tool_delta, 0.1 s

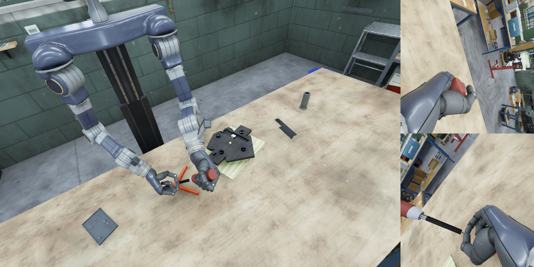R -166 671 431, 94 29 20, 2 53 -85, 0, tips 18 39 106, 19 52 108, 7 45 63, -10 43 56, -22 42 51. L -58 520 295, -28 8 -96, -76 -63 17, 0, tips 36 -63 102, 19 -34 73, 5 -33 72, -9 -30 66, -21 -29 65. Base. Camera 829, -8 68 73, 99 12 0

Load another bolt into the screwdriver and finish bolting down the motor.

R500500500500500500501t500505498i501496498m500499501r500500500l501499500 L500500500500499500501t497497499i502491483m501489484r498486488l500489483 B500500500
